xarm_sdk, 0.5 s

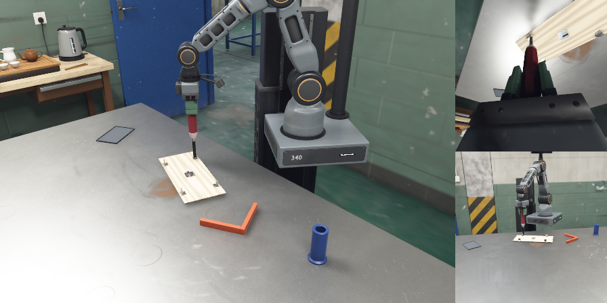R 27 -383 969, -1 0 -100, 100 -5 -1, 28. Base. Camera 1313 -375 1477, -88 8 -47, 9 100 -2
arm.set_servo_cartesian([27.2, -383.0, 968.6, -179.4, 0.0, 86.8])
arm.set_gripper_position(257)
base.move(0.0, 0.0, 0.0)

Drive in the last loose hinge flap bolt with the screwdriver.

arm.set_servo_cartesian([25.8, -381.3, 967.4, -179.4, 0.0, 86.8])
arm.set_gripper_position(0)
